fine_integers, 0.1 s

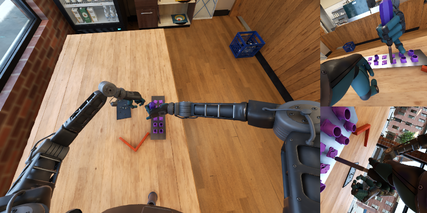R 477 115 139, 60 76 -27, -79 62 0, 0, tips 66 95 79, 21 32 76, 5 28 67, -11 33 69. L 492 181 60, -22 -14 -97, -53 85 0, 3, tips 17 -34 107, 18 -60 108, 6 -44 75, -10 -40 66. Base. Head 7 66. Camera 219 7 704, 41 5 -91, 12 -99 0
47729,11518,13851,-8260,17027,6269,0,6554,9541,7882,2082,3216,7592,494,2821,6671,-1102,3313,6870,49207,18087,5967,8031,-27761,1077,317,1745,-3365,10671,1841,-5995,10787,626,-4369,7452,-986,-4019,6603,0,0,0,1224,11442

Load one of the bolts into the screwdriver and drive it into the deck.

47641,11405,13847,-8268,17053,6262,0,6442,9567,7944,2134,3281,7086,494,3081,6151,-1104,3477,6442,49237,18102,5998,8032,-27763,1077,268,1755,-3446,10690,1857,-5897,10793,619,-4314,7455,-986,-4025,6587,4,-7,1,1218,11443
